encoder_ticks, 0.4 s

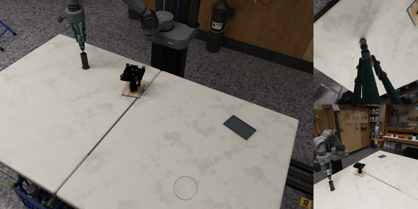R joints 8 45 32 74 -26 90 92, 460 -347 199, -1 3 -100, -14 99 3, 32. Torso joints 687. Base. Camera 1547 648 1098, -65 -29 -71, -44 90 4
2138,2565,2416,2894,1755,3068,3093,32,687,0,0,2048

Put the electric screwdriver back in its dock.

2111,2599,2435,2932,1782,2992,3116,1,687,0,0,2048
